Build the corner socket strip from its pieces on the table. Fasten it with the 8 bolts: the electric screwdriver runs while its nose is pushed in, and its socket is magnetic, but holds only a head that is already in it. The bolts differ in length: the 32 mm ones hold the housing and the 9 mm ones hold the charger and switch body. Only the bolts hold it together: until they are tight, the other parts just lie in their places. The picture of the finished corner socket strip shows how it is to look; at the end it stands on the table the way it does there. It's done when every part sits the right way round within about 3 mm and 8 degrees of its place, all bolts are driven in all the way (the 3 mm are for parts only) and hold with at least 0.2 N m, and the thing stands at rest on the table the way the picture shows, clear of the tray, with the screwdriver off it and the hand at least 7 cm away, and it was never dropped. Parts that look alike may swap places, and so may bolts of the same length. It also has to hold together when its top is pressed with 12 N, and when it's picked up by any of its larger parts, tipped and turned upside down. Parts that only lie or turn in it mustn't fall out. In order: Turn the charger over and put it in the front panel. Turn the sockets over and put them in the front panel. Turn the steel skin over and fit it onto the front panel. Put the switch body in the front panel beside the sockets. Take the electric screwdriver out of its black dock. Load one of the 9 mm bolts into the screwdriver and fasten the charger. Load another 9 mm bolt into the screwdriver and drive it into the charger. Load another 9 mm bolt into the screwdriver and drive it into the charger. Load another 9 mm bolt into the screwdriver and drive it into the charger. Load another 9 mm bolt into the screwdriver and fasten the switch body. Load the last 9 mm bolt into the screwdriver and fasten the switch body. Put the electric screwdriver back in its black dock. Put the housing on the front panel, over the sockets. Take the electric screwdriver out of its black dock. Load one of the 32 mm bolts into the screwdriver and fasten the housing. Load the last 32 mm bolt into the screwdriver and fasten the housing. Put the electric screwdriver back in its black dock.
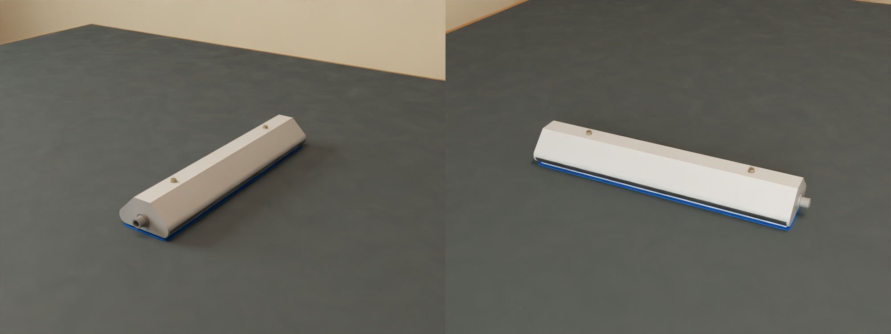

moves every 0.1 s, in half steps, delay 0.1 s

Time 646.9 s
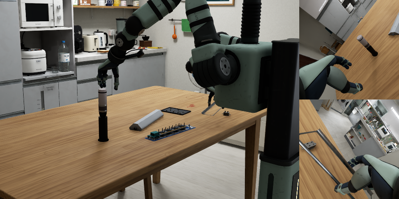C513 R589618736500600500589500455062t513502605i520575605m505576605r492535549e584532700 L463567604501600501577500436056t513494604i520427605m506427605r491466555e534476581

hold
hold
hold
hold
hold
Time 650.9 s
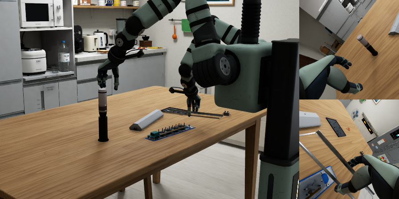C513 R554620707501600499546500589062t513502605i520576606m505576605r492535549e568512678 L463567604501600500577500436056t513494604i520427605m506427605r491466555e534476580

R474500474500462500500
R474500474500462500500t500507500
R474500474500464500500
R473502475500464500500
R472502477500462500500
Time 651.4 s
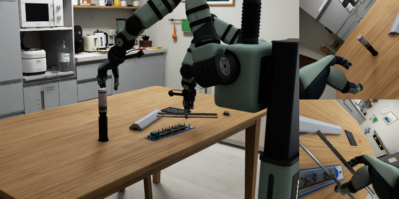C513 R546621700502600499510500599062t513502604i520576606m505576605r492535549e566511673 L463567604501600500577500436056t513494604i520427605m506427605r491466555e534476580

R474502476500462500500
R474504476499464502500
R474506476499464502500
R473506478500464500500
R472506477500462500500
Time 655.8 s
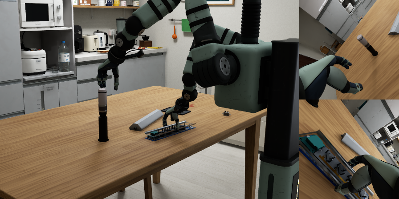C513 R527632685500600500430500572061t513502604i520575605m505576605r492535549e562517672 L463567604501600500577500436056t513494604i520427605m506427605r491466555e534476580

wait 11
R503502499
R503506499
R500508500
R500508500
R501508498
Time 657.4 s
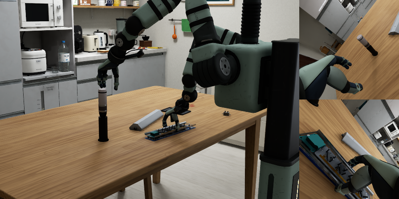C513 R527634686500600500430500572061t513502604i520575605m505576605r492535549e561518673 L463567604501600500577500436056t513494604i520427605m506427605r491466555e534476580

R501508498
hold
hold
R502500501
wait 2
Rt501506500i500497500
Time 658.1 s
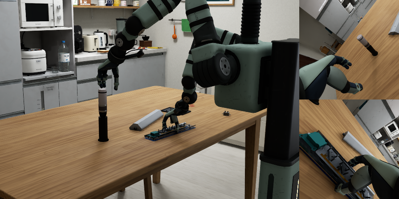C513 R527636686500600500430500572062t513501604i520576605m505576605r492535549e561520673 L463567604501600500577500436056t513494604i520427605m506427605r491466555e534476580

Rt500502500i500499500m500499500
Rt500499500i500501500m500501500
hold
Rt500499500i500501500m500501500
Ri500501500m500501500
Rt500498500i500503500m500503500
Rt500495500i500505500m500505500r500499502
Rt500496500r500499504
Ri500503500r500499505
Rr500499504
R501496498t500497500i500504500m500504500r500500503
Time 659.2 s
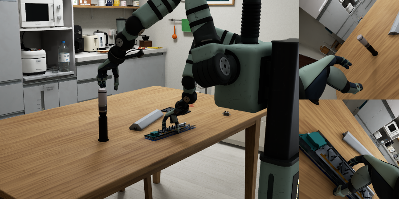C513 R527636686500600500430500572074t513496604i520582605m505582605r492534552e561520673 L463567604501600500577500436056t513494604i520427605m506427605r491466555e534476580

Rr500500502
R503496499
hold
hold
hold
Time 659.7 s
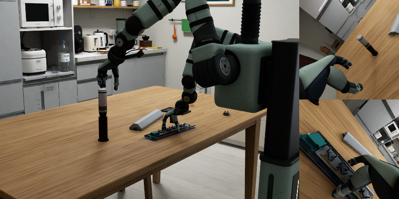C513 R527635686500600500430500572081t513493604i520586605m505586605r492534555e561520673 L463567604501600500577500436056t513494604i520427605m506427605r491466555e534476580

hold
R503498502
R515498511
R528498520
R540500534
R547502543499498502500
R550502546
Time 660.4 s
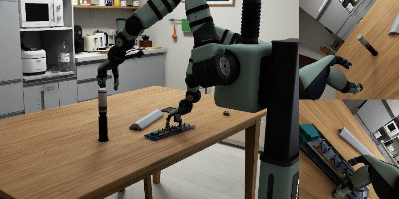C513 R533635691500600500430500572081t513493604i520586605m505586605r492534555e564519676 L463567604501600500577500436056t513494604i520427605m506427605r491466555e534476580

R549502544
R547500543
R546500540e540498539
R539500533
R530500524
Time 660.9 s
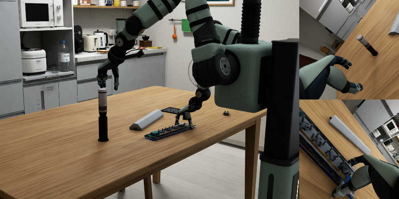C513 R545636703499600500430500571081t513493604i520586605m505586605r492534555e573518687 L463567604501600500577500436056t513494604i520427605m506427605r491466555e534476580

R518498513
R507498504
hold
hold
hold
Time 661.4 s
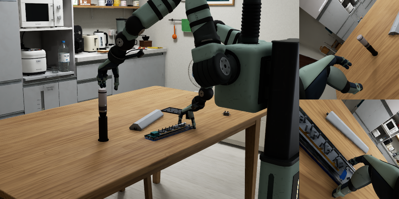C513 R548636705499600500430500571081t513493604i520586605m505586605r492534555e577518690 L463567604501600500577500436056t513494604i520427605m506427605r491466555e534476580

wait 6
R501500498
R502502497
R502502497
R505500496
R506498494
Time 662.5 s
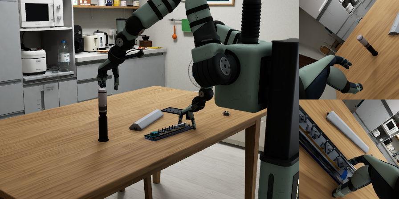C513 R548636705499600500430500571081t513493604i520586605m505586605r492534555e577519690 L463567604501600500577500436056t513494604i520427605m506427605r491466555e534476580

R507498495
R506498494
R506498497
hold
R505500498
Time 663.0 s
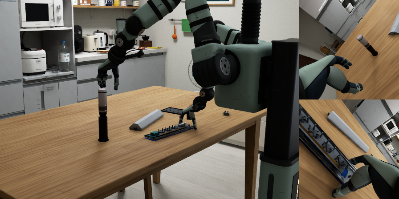C513 R549636704499600500430500571081t513493604i520588605m505586605r492534555e577518690 L463567604501600500577500436056t513494604i520427605m506427605r491466555e534476580

hold
hold
hold
R499498497
hold
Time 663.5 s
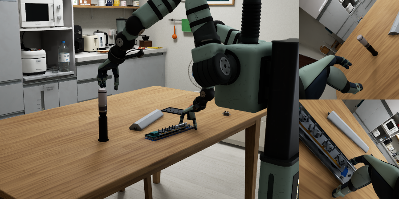C513 R549636704499600500430500571081t513493604i520586605m505586605r492534555e577518690 L463567604501600500577500436056t513494604i520427605m506427605r491466555e534476580

hold
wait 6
R499498502
R494498506
R491490509
R491476504
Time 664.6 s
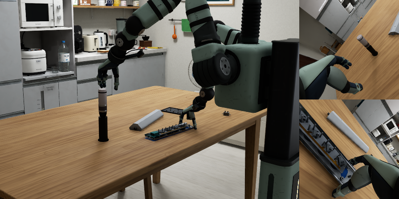C513 R549636705499600500430500571081t513493604i520586605m505586605r492534555e577518690 L463567604501600500577500436056t513494604i520427605m506427605r491466555e534476580

R490458494
R484440480
R473430466
R459436454
R452450450
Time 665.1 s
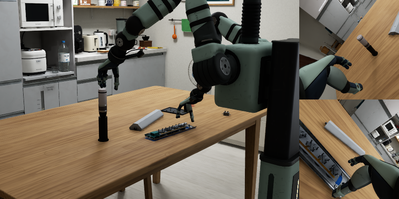C513 R545626703499600500430500571081t513493604i520586605m505586605r492534555e577507684 L463567604500600500577500436056t513494604i520427605m506427605r491466555e534476580

R458466456
R471482470
R485492485
hold
hold
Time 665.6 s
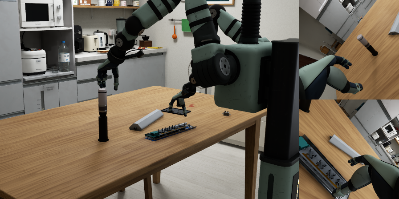C513 R535616693500600500430500571081t513493604i520586605m505586605r492534555e573501673 L463567604501600500577500436056t513494604i520427605m506427605r491466555e534476580

hold
hold
hold
hold
R503500499
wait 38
R503502502t500498499i500502499m500502500
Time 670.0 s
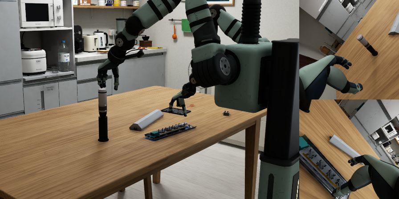C513 R535616693500600500430500571081t513493604i520586605m505586605r492534555e573501673 L463567604501600500577500436056t513494604i520427605m506427605r491466555e534476580

R513508514t500497499i500503499m500504500
R523518529498498499500
R532530541
R537538548
R540540548
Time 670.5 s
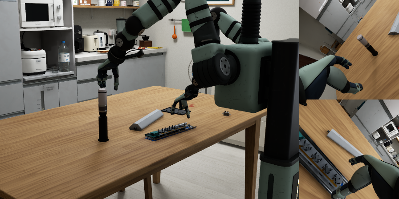C513 R540621699500600499429501571081t513490603i520589604m505590605r492534555e575504679 L463567604501600500577500436056t513494604i520427605m506427605r491466555e534476580

R537538541
R526530528
R515522515
R506512506
hold
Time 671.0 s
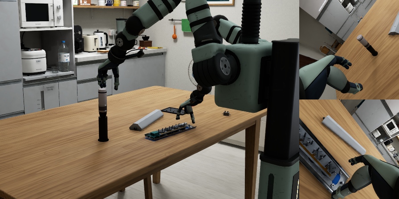C513 R546630708500600499429501571081t513490603i520589604m505590605r492534555e579512689 L463567604501600500577500436056t513494604i520427605m506427605r491466555e534476580

hold
hold
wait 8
R501506498
R500518496
R499524493503500499500
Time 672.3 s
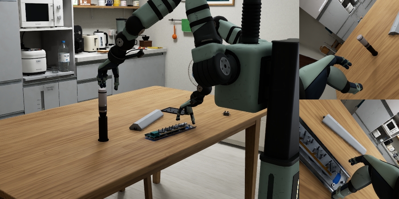C513 R546631708500600499429501571081t513490603i520589604m505590605r492534555e579513689 L463567604500600500577500436056t513494604i520427605m506427605r491466555e534476580

R501524494
R501516494
hold
hold
hold
hold
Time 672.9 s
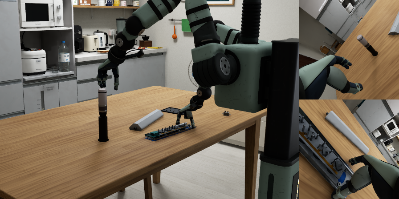C513 R546635707500600500429500571081t513490603i520589604m505590605r492534555e576518689 L463567604501600500577500436056t513494604i520427605m506427605r491466555e534476580

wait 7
R504504497
R509508496
R511508497500502500500
R507504495
R506502494500500500500
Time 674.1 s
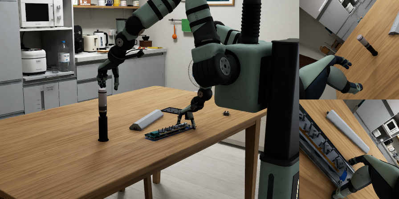C513 R547637706500600500430500571081t513490603i520589604m506590605r492534555e576519690 L463567604501600500577500436056t513494604i520427605m506427605r491466555e534476580

R507500492
R508500493m500498501
R507500495m500497501
R507496495m499496501
R509492491m499495501
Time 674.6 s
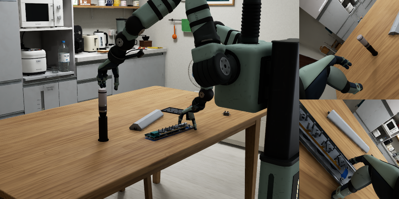C513 R548637705500600500430500571081t513490603i520589604m506593605r492534555e576519690 L463567604501600500577500436056t513494604i520427605m506427605r491466555e534476580

R507492492
R504494493m501500500
R499496493m500501500
R498498495
Rm500501500
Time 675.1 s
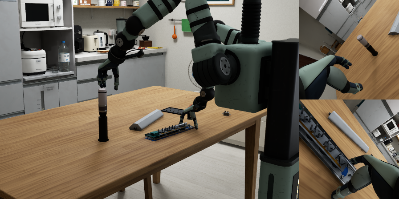C513 R550636704500600500430500571081t513490603i520589604m505588606r492534555e577518689 L463567604501600500577500436056t513494604i520427605m506427605r491466555e534476580

R501500498
R502500501
R503500502
hold
hold
hold
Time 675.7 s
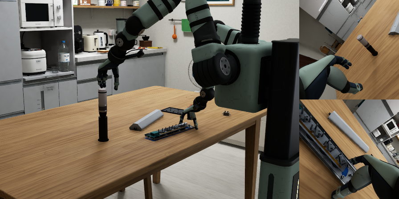C513 R550636704500600500430500571081t513490603i520589604m505589606r492534555e577518690 L463567604501600500577500436056t513494604i520427605m506427605r491466555e534476580

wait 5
R496498503
R491496509
R491484509
R493468501
R486448488
R474434474
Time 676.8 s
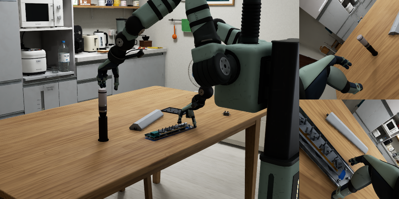C513 R548633705500600500430500571081t513490603i520589604m505589606r492534555e577515689 L463567604501600500577500436056t513494604i520427605m506427605r491466555e534476580

R461434460
R454444451
R456460452
R462476461
R479488477
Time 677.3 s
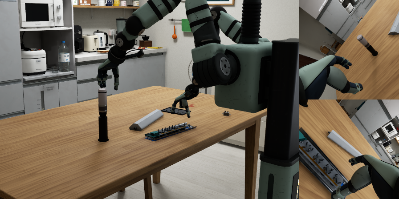C513 R538618695500600500430500571081t513490603i520589604m505589606r492534555e574502676 L463567604501600500577500436056t513494604i520427605m506427605r491466555e534476580

R493494492
hold
hold
hold
hold
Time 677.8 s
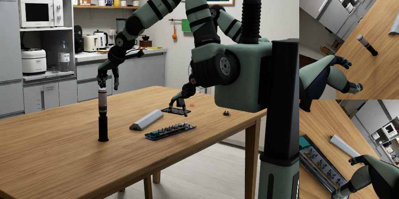C513 R535617692501600500430500571081t513490603i520589604m505589606r492534555e572501673 L463567604501600500577500436056t513494604i520427605m506427605r491466555e534476580

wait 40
R501500498
R491504491
R480508479
R462514465
R449520453
R441526446
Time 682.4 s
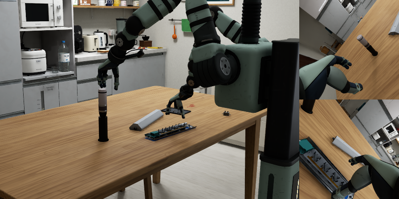C513 R530619688500600500430500571081t513490603i520589604m505589606r492534555e568504670 L463567604500600500577500436056t513494604i520427605m506427605r491466555e534476580

R437528441e462544478
R439528445499500502500e473552503
R448526455e478550506
R460524469e481546505
R476522477e488542509
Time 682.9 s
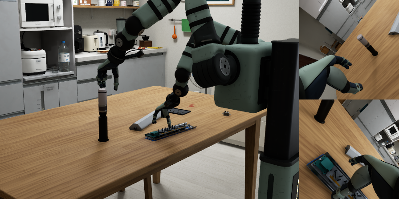C513 R514626674500600499430501571081t513490603i520589604m505589606r492534555e559515665 L463567604501600500577500436056t513494604i520427605m506427605r491466555e534476580

R490514490
hold
hold
R503500499
hold
hold
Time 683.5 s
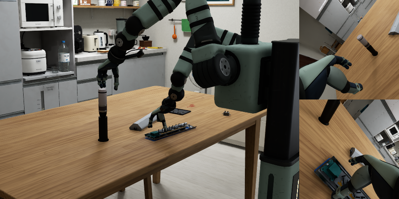C513 R511629671500600499430500571081t513490603i520589604m505589606r492534555e557520666 L463567604501600500577500436056t513494604i520427605m506427605r491466555e534476580

R503498499
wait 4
R502504501
R500516500
R499526497
R498526499
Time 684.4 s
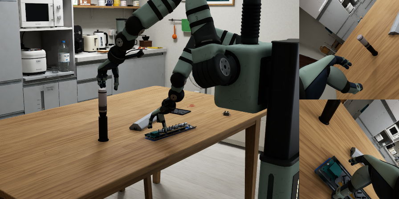C513 R511630671500600499430500571081t513490603i520589604m505589606r492534555e557522666 L463567604501600500577500436056t513494604i520427605m506427605r491466555e534476580

R500520500
R502510501
R503504499
hold
R503498499
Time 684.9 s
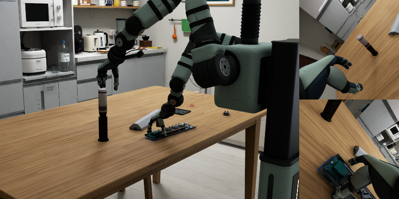C513 R510636671500600499429501571081t513490603i520589604m505589606r492534555e555526666 L463567604501600500577500436056t513494604i520427605m506427605r491466555e534476580

hold
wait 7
R504502497e499508506
R508506493e501512510
R511506492e502514513
R511504492e504512514
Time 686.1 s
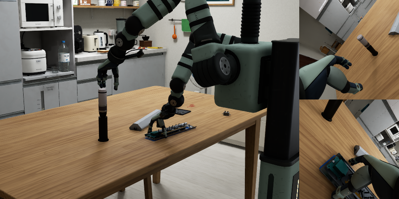C513 R511636670500600499429500571081t513490603i520589604m505590605r492534555e555527667 L463567604501600500577500436056t513494604i520427605m506427605r491466555e534476580

R508500493
R508500493
R507498495
R507498495m500498500
R508496493
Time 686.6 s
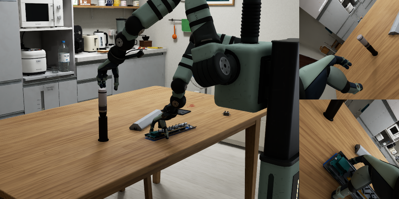C513 R512637669500600499430500571081t513490603i520589604m505591605r492534555e556528668 L463567604501600500577500436056t513494604i520427605m506427605r491466555e534476580

R511492492
R508492493
hold
hold
R503498499
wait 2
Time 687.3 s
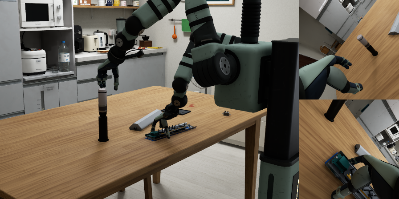C513 R514635668500600499430500571081t513490603i520590604m505589605r492534555e556527668 L463567604501600500577500436056t513494604i520427605m506427605r491466555e534476580

R498498503
R492498509
R493488512
R501472507
R511452509
R521436516e530448519
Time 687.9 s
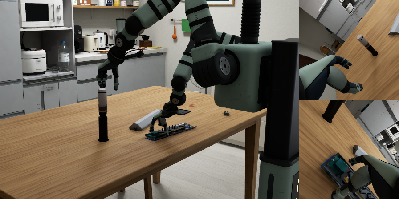C513 R513633670500600499430501571081t513490603i520589604m505589605r492534555e557524668 L463567604501600500577500436056t513494604i520427605m506427605r491466555e534476580

R530432528
R539438536
R539454536
R535472531
R523486520
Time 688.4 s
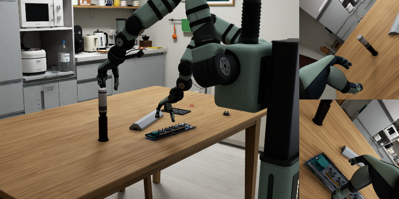C513 R520618677500600499429500571081t513490603i520589604m505589605r492534555e567510675 L463567604501600500577500436056t513494604i520427605m506427605r491466555e534476580

R510494506
R504498500
hold
hold
hold
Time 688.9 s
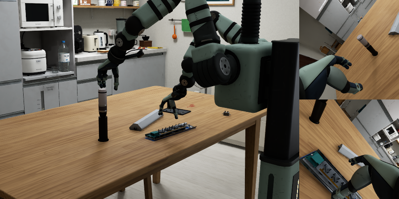C513 R523616679500600499430500571081t513490603i520589604m505589605r492534555e570508677 L463567604501600500577500436056t513494604i520427605m506427605r491466555e534476580

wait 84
Rt500503501i500499500m500499500
R503500502500494500500i500497501m500497500
R505500503502486501500
R508500507502478501500
R509502509500470500500
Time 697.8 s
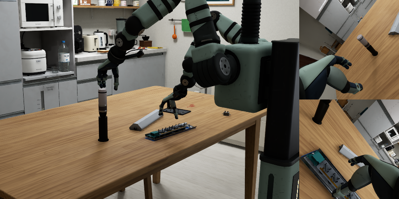C513 R523616680500600500425500566081t513492604i520587605m505587605r492534555e572508678 L463567604501600500577500436056t513494604i520427605m506427605r491466555e534476580

R510504510498466499500
R512506511500464500500
R514504512500462500500e546512544
R513504510500462500500
R513504510500462500500
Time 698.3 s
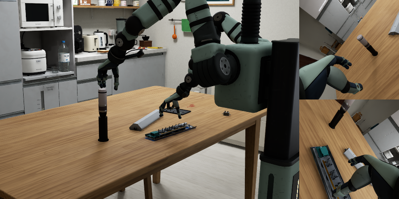C513 R526617683500600500408500539081t513493604i520586605m505586605r492534555e582509688 L463567604501600500577500436056t513494604i520427605m506427605r491466555e534476580

R513504510500462500500
R513502510500462500500
R511502509500462500500
R510502510499462502500
R511504509499462502500
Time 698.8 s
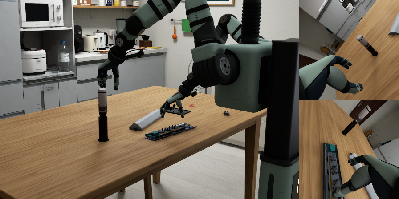C513 R528618686500600500400500505081t513493604i520586605m505586605r492534555e591511695 L463567604501600500577500436056t513494604i520427605m506427605r491466555e534476580

R513504510500462500500
R513504510500462500500
R511504509500462500500
R510504510500462500500
R510502510500462500500
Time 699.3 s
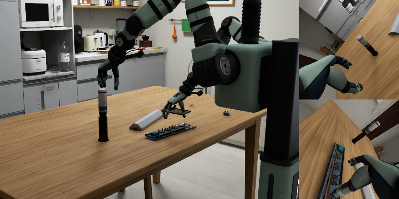C513 R531620689499600500405499470081t513493604i520586605m505586605r492534555e595514698 L463567604501600500577500436056t513494604i520427605m506427605r491466555e534476580

R512504511500462500500
R511504509500462500500
R511504509500462500500
R511502509500464500500
R511502509500464500500
